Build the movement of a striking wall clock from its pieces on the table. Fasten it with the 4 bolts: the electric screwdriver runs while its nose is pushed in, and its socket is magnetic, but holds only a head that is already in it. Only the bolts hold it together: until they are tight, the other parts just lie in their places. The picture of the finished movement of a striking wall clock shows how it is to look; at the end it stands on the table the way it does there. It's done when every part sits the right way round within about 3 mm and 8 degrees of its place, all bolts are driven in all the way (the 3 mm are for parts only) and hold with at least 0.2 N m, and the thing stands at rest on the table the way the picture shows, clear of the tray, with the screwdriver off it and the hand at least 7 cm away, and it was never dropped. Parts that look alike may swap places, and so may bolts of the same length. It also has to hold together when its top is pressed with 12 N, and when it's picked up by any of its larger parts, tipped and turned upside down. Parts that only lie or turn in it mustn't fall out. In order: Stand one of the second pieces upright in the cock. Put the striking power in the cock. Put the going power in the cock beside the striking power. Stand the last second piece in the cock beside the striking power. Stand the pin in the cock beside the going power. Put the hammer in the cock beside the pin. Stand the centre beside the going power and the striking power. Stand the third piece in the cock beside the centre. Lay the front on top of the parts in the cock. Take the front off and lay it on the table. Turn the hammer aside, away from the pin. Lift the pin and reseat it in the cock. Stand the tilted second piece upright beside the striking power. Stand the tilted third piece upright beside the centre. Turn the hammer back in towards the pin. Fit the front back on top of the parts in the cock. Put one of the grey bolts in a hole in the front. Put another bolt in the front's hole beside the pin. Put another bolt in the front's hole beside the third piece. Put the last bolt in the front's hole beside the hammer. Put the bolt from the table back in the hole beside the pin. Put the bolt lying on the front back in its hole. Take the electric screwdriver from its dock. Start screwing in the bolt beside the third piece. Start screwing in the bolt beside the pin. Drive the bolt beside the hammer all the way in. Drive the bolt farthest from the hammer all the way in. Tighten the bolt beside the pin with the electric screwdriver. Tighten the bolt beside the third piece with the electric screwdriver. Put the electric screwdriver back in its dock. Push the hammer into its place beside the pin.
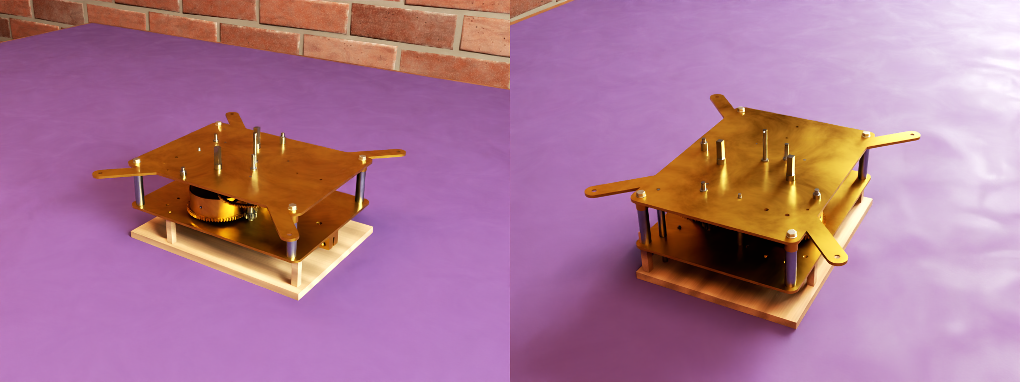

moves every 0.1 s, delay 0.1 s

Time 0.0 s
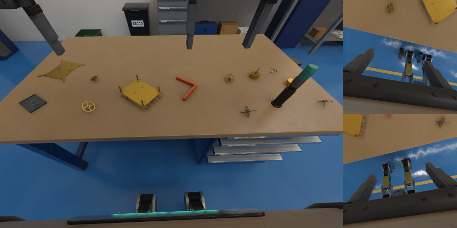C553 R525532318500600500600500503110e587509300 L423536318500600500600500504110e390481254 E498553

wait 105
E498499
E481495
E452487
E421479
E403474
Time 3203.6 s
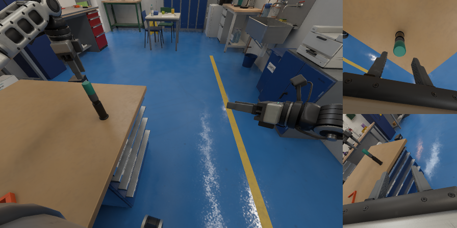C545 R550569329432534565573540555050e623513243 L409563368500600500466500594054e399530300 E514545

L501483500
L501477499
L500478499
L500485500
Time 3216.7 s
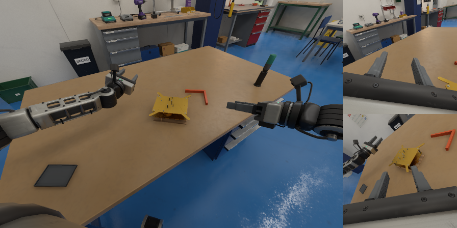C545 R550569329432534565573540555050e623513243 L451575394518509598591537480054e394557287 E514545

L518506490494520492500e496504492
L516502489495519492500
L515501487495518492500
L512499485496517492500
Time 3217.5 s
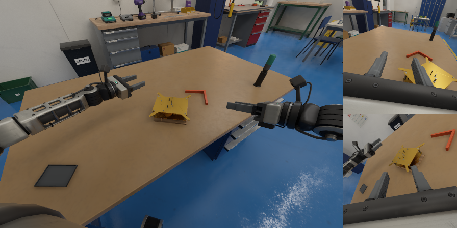C545 R550569329432534565573540555050e623513243 L464577383569511572571512430054e391560281 E514545

L502494484498512494500
L501493485499511494500
L501494485500510495500
L499494487500509496500
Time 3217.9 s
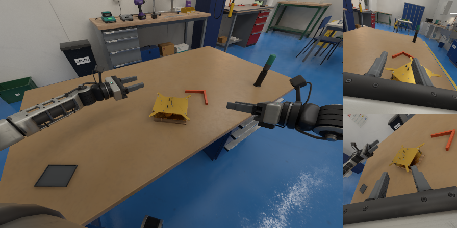C545 R550569329432534565573540555050e623513243 L465574376582506558557504418054e390561279 E514545

L499495489499508497500
L499496490499506497500e500503497
L499497492500505498500
L499498494500504498500
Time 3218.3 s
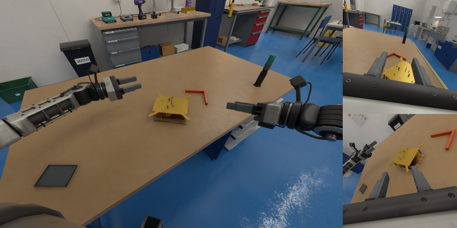C545 R550569329432534565573540555050e623513243 L465572370588502548548501412054e389561278 E514545

L499498497
L500499498
hold
hold
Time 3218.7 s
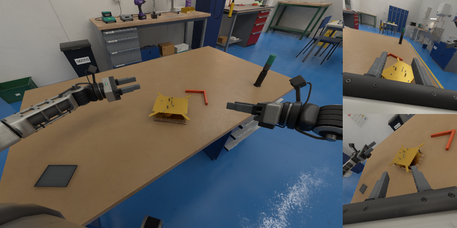C545 R550569329432534565573540555050e623513243 L464572368590500544544500410054e389561277 E514545

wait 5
L500501500500501500540
L501503501500501500540
L503507502500500500540
L505511503500500500524
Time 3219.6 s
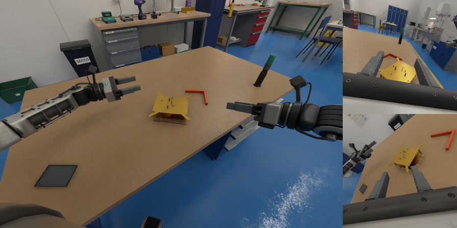C545 R550569329432534565573540555050e623513243 L464572369590500544544500410084e390562278 E514545

L507515504
L509518505
L511519505
L512519505
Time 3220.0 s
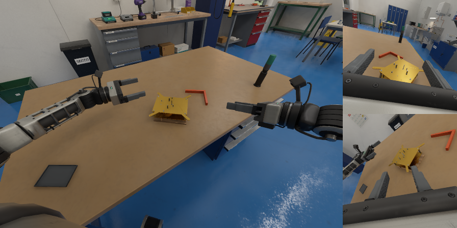C545 R550569329432534565573540555050e623513243 L467578370590500544544500410108e393566280 E514545

L514520506
L515521508
L517521509
L518518509
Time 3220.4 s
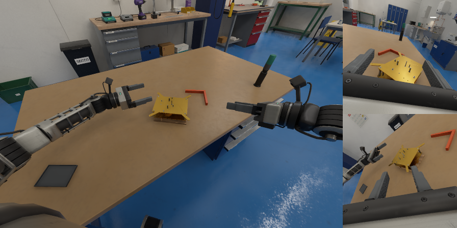C545 R550569329432534565573540555050e623513243 L473587373590500543543500410108e400571283 E514545

L519516508
L518513509
L518511510
L517508508
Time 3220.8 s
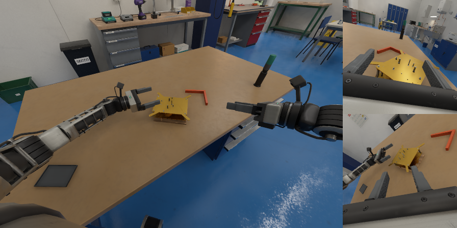C545 R550569329432534565573540555050e623513243 L481594377590500544544500410108e409576287 E514545

L515506506
L511504505
L508502504
L504501502
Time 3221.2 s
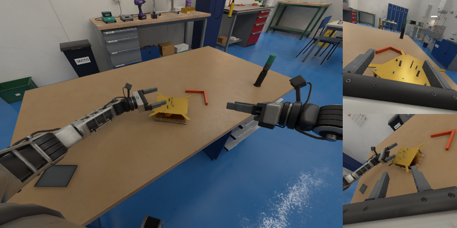C545 R550569329432534565573540555050e623513243 L488597380590500544544500410108e415577291 E514545

L501500501
hold
hold
hold
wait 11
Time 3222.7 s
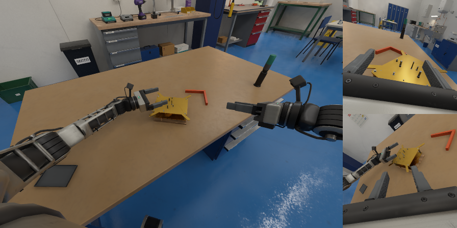C545 R550569329432534565573540555050e623513243 L489597381590500544544500410108e416577291 E514545

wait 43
L499500499
L498500498
L497500497
L496499496
L494498495
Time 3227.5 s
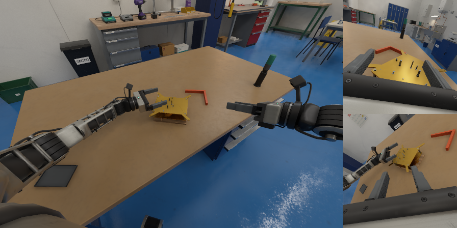C545 R550569329432534565573540555050e623513243 L488597380590500544544500410108e415577291 E514545

L492499495
L491499495
L489498496498500499500
L488497496495500497500
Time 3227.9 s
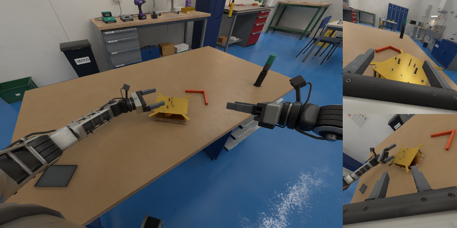C545 R550569329432534565573540555050e623513243 L485597378590501544544500410108e412577288 E514545

L486497496493499496500
L485497497491499495490
L484498496489499494500
L484500495488499493490
